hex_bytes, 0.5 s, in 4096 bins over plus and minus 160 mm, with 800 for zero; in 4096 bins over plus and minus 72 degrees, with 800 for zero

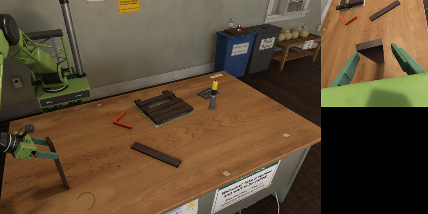R -440 638 650, 56 67 49, 66 0 -75, 88. Base. Camera 876, 0 56 83, 100 1 0

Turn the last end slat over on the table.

8067F87EB800892804181800800800
